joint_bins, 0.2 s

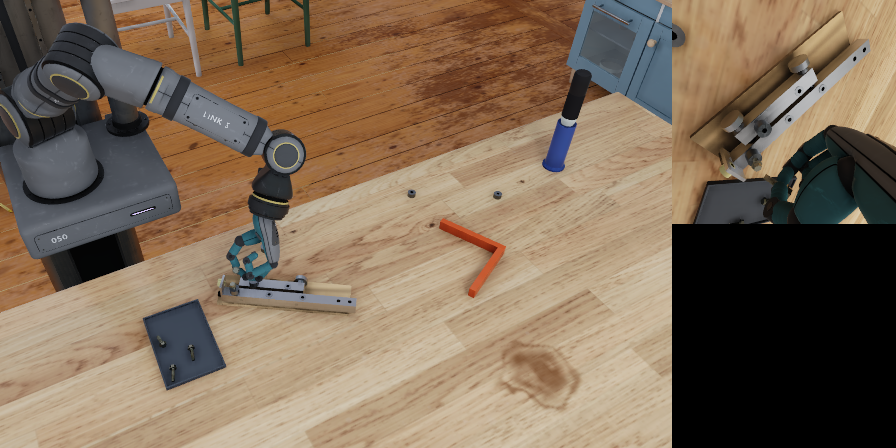R joints -17 45 34 84 -59 78 18, 452 194 81, -14 -83 -54, 70 30 -64, 0, tips 15 33 90, 16 45 91, 6 38 52. Torso joints 464. Base. Camera 1115 5 846, -62 36 -70, 49 87 1

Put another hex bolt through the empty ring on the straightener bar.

111 135 121 122 115 143 176 0 128 128 128 128 128 128 128 128 128 127 128 128 128
